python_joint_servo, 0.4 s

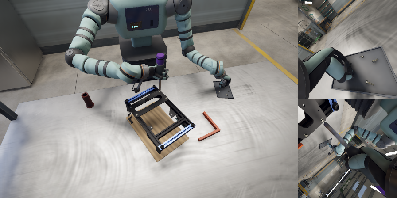R joints 66 42 -58 92 -57 50 4, 495 55 269, 48 86 -17, -87 45 -19, 0, tips 31 55 85, 16 28 61, 5 27 61. L joints 13 13 14 98 17 -126 134, 404 463 4, 13 3 -99, 26 -97 0, 5, tips 15 -27 91, 15 -52 92, 5 -37 62. Torso joints 254. Base. Camera 993 -133 744, -63 10 -77, 20 98 -4
right.servo_j([1.154, 0.736, -1.004, 1.612, -0.987, 0.881, 0.078])
right.gripper.move(0.000)
right.move_thumb(0.031, 0.055, 0.085)
right.move_index(0.016, 0.028, 0.061)
right.move_middle(0.005, 0.027, 0.061)
left.servo_j([0.233, 0.228, 0.252, 1.708, 0.303, -2.195, 2.334])
left.gripper.move(0.005)
left.move_thumb(0.015, -0.027, 0.091)
left.move_index(0.015, -0.052, 0.092)
left.move_middle(0.005, -0.037, 0.062)
torso.move(0.254)
base.move(0.000, 0.000, 0.000)

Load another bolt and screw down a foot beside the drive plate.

right.servo_j([1.159, 0.737, -1.007, 1.611, -0.989, 0.882, 0.084])
right.move_thumb(0.029, 0.059, 0.083)
right.move_index(0.018, 0.038, 0.045)
right.move_middle(0.004, 0.039, 0.046)
left.servo_j([0.230, 0.235, 0.240, 1.682, 0.294, -2.164, 2.338])
